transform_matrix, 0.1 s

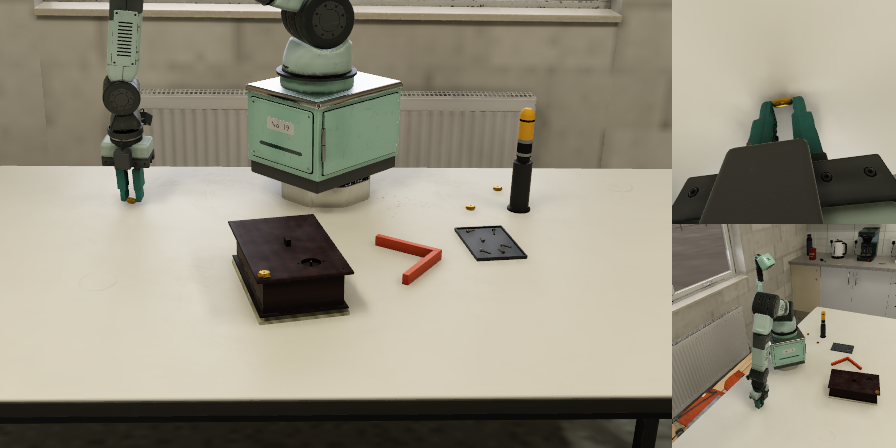R -231 -332 22, -10 11 -99, -78 -62 1, 20. Camera 1315 -1418 710, -62 69 -38, 74 68 2
matrix: 0.616 -0.782 -0.097 -0.231 -0.774 -0.623 0.110 -0.332 -0.146 0.007 -0.989 0.022; gripper: 0.020

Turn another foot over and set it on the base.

matrix: 0.626 -0.780 0.011 -0.233 -0.779 -0.626 -0.021 -0.331 0.023 0.005 -1.000 0.020; gripper: 0.019
